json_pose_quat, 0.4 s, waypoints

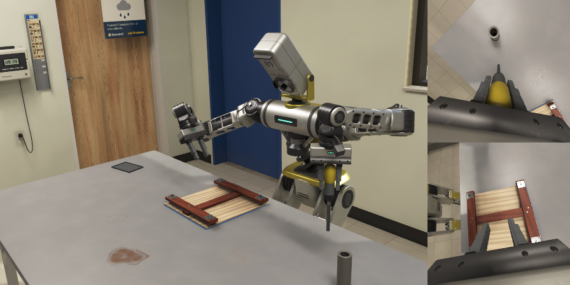R 379 -221 963, 0 58 -82, 100 0 0, 40. L 424 443 1031, 1 0 -100, 61 -79 1, 34. Base. Camera 1418 1157 1529, -60 -75 -29, -77 64 -5
{"right": {"position": [0.379, -0.221, 0.963], "rotation": [0.215, -0.675, -0.673, -0.212], "gripper": 0.040}, "left": {"position": [0.424, 0.443, 1.031], "rotation": [0.001, 0.947, 0.321, 0.004], "gripper": 0.034}, "base": [0.000, 0.000, 0.000]}

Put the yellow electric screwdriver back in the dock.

{"left": {"position": [0.450, 0.537, 1.045], "rotation": [-0.004, 0.945, 0.327, 0.009], "gripper": 0.000}}
